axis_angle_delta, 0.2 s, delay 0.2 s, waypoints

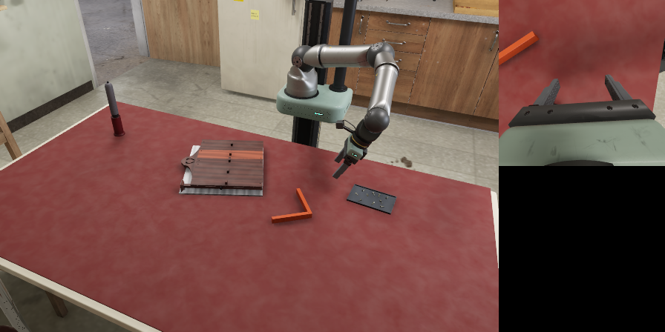R 550 292 821, 7 -43 -90, -99 -16 0, 89. Base. Camera 1688 443 1616, -75 -32 -58, -40 92 0

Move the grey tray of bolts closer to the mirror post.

position: 2.9 7.3 -1.3; rotation: 0.87 0.09 -0.49 15.6; gripper: 10.1
base: 0.0 0.0 0.0
